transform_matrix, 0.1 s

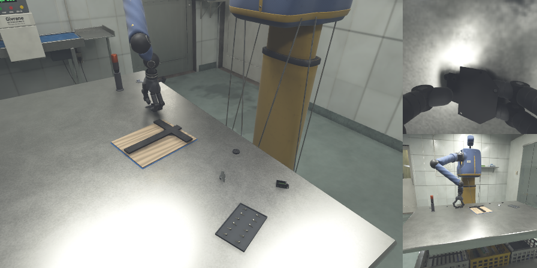R 550 -308 13, 1 -17 -99, -7 98 -17, 44, tips 0 -34 158, 15 33 160, -15 32 159. Base. Camera 1064 914 669, -48 -69 -54, -83 56 0
matrix: -0.997 -0.073 0.015 0.550 -0.074 0.983 -0.170 -0.308 -0.002 -0.170 -0.985 0.013; gripper: 0.044; thumb: 0.000 -0.034 0.158; index: 0.015 0.033 0.160; middle: -0.015 0.032 0.159
base: 0.000 0.000 0.000

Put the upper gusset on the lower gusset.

matrix: -0.997 -0.072 0.015 0.551 -0.074 0.983 -0.170 -0.308 -0.003 -0.171 -0.985 0.022; gripper: 0.034; thumb: 0.000 -0.028 0.156; index: 0.015 0.027 0.159; middle: -0.015 0.027 0.159
